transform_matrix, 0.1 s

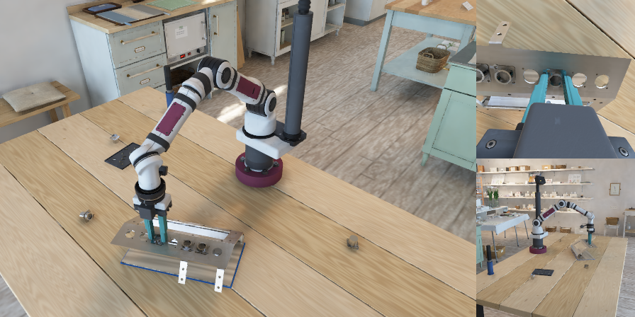R 494 75 123, 1 -3 -100, 47 -88 3, 24. Camera 838 678 850, -59 -55 -59, -68 73 0
matrix: 0.881 0.474 0.010 0.494 0.474 -0.880 -0.030 0.075 -0.006 0.031 -0.999 0.123; gripper: 0.024

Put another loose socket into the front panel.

matrix: 0.881 0.474 0.015 0.495 0.474 -0.880 -0.036 0.075 -0.004 0.039 -0.999 0.120; gripper: 0.038
